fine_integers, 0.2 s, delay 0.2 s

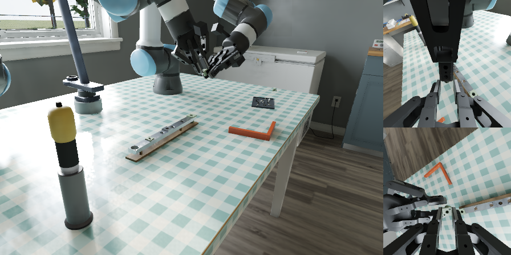R 444 84 219, 35 33 -88, -32 -84 -44, 18. L 465 119 195, -22 -79 -58, -89 41 -21, 25. Camera 843 -585 342, -49 78 -39, 84 54 3
44388,8408,21854,-26437,5504,-3922,1845,46463,11935,19473,11495,-20233,8492,2465

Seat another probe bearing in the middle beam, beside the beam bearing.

44387,8351,21911,-26433,5491,-3938,881,47452,14804,20752,11515,-20233,8468,2863
